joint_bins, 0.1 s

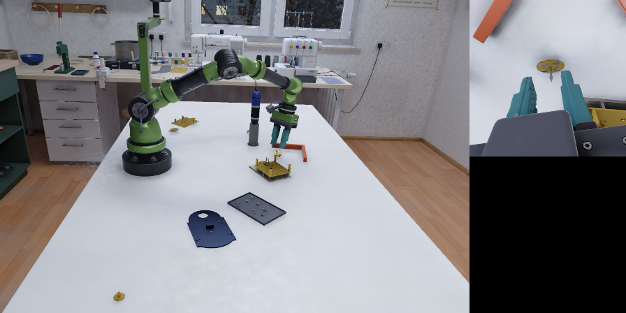R joints 9 57 43 71 -65 93 -37, 482 111 53, -17 -11 -98, 70 -71 -4, 31. Camera 222 -1189 571, 7 91 -41, 100 -5 4

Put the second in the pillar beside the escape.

145 122 137 148 139 98 154 71
